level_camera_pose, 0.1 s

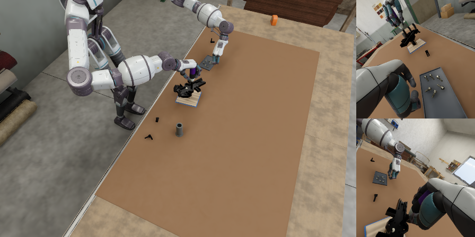R 79 1076 1114, 23 97 6, 89 -24 38, 25, tips 22 37 152, 33 82 154, 9 83 153. L 275 1238 1431, 0 100 0, 32 0 95, 2, tips 24 -42 133, 27 -75 135, 9 -54 93. Base. Camera 2033, 0 80 59, 100 0 0
R520769529523597506589476538025t500500500i500500500m500500500 L569809608500600500532500595002t500500500i500500500m500500500 B500500500

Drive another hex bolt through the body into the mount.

R520771529523597506589477538010t501522492i498490497m500489496 Li500501500
